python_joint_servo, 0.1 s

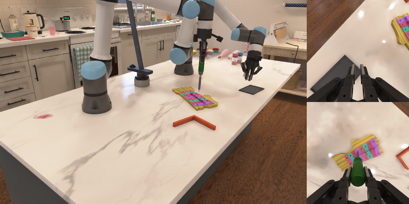R joints 39 10 96 105 90 7, 400 29 237, 0 0 -100, 54 -84 0, 29. L joints -16 12 120 127 63 110, 574 314 100, 6 -46 -89, -81 -55 22, 12. Camera 979 -1115 516, -57 72 -39, 78 62 1
right.servo_j([0.681, 0.166, 1.676, 1.839, 1.569, 0.114])
right.gripper.move(0.029)
left.servo_j([-0.282, 0.204, 2.089, 2.219, 1.094, 1.916])
left.gripper.move(0.012)

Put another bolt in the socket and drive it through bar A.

right.servo_j([0.682, 0.174, 1.703, 1.872, 1.570, 0.115])
right.gripper.move(0.000)
left.servo_j([-0.255, 0.199, 2.070, 2.229, 1.217, 2.067])
